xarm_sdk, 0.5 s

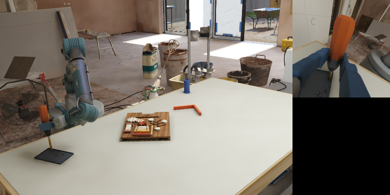R 383 -350 135, -87 -33 -36, -36 93 1, 33. Base. Camera 1688 -879 713, -71 62 -34, 67 74 -5
arm.set_servo_cartesian([383.1, -349.9, 135.3, 178.7, -69.0, -157.9])
arm.set_gripper_position(315)
base.move(0.0, 0.0, 0.0)

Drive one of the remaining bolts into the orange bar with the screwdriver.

arm.set_servo_cartesian([377.6, -342.7, 135.9, 179.7, -69.4, -161.0])
arm.set_gripper_position(185)
